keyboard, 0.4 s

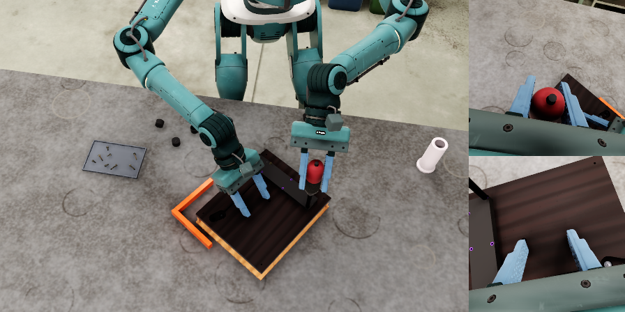R 53 1004 514, 42 80 -43, -71 0 -70, 56. L 162 830 466, -10 66 -75, -98 5 17, 33. Base. Camera 1830, 0 84 54, 100 0 0

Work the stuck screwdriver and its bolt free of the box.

R> x1 L> x23
